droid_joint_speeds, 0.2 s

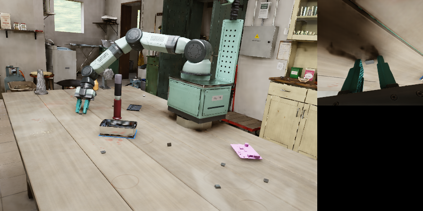R joints 64 80 34 67 -2 43 -102, 486 -370 18, 36 41 -84, -74 67 0, 30. Camera 884 850 420, -58 -77 -27, -81 58 8

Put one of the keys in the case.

[0.02, -0.09, 0.01, 0.08, 0.02, -0.01, 0.04, 0.68]
